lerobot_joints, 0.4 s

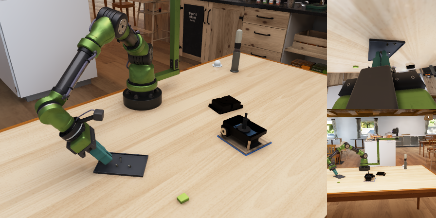R joints 53 51 -18 80 11 96 1, 274 -346 35, 24 51 -82, -90 43 0, 6. Camera 875 -647 553, -66 58 -48, 66 75 0
{"j1.pos": 52.7, "j2.pos": 51.5, "j3.pos": -18.2, "j4.pos": 80.3, "j5.pos": 11.1, "j6.pos": 95.9, "j7.pos": 1.3, "grip.pos": 6}

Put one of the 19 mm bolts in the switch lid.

{"j1.pos": 40.1, "j2.pos": 39.2, "j3.pos": -21.9, "j4.pos": 91.9, "j5.pos": 12.8, "j6.pos": 86.7, "j7.pos": 13.0, "grip.pos": 4}
